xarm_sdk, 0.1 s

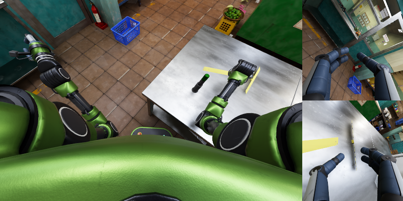R 554 -622 851, 21 -84 -49, -41 -54 74, 40, tips 0 -29 145, 12 28 146, -12 28 146. L 468 597 1112, 48 86 -17, 63 -20 75, 19, tips 0 19 145, 12 -18 147, -12 -18 147. Base. Camera 89 3 1480, 36 2 -93, 6 -100 0
right.set_servo_cartesian([554.2, -622.3, 850.9, 123.9, -27.6, -3.1])
right.set_gripper_position(268)
right.move_thumb(0.0, -29.0, 145.4)
right.move_index(11.5, 27.6, 146.4)
right.move_middle(-11.5, 28.0, 146.3)
left.set_servo_cartesian([467.6, 596.9, 1111.5, 103.2, -39.9, 142.6])
left.set_gripper_position(130)
left.move_thumb(0.0, 18.8, 145.4)
left.move_index(11.5, -17.7, 146.7)
left.move_middle(-11.5, -17.5, 146.8)
base.move(0.0, 0.0, 0.0)

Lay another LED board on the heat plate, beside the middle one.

right.set_servo_cartesian([565.2, -628.2, 842.8, 136.2, -32.3, -22.3])
right.set_gripper_position(271)
right.move_thumb(0.0, -29.5, 145.3)
right.move_index(11.5, 27.7, 146.3)
right.move_middle(-11.5, 28.1, 146.2)
left.set_servo_cartesian([467.5, 597.0, 1111.4, 103.2, -39.9, 142.6])
left.set_gripper_position(131)
left.move_thumb(0.0, 18.2, 145.3)
left.move_index(11.5, -17.1, 146.7)
left.move_middle(-11.5, -18.4, 146.7)
base.move(-0.1, -0.1, 0.0)
